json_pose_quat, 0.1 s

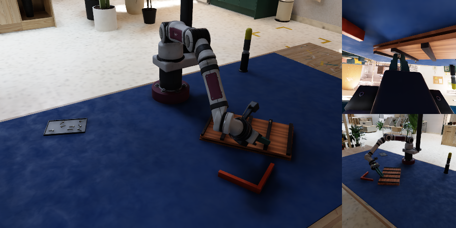R 507 64 43, 0 81 -58, -100 0 0, 7. Camera 1036 -634 653, -72 45 -53, 52 85 1
{"arm": {"position": [0.507, 0.064, 0.043], "rotation": [0.322, -0.629, 0.630, 0.323], "gripper": 0.007}}

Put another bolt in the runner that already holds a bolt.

{"arm": {"gripper": 0.022}}
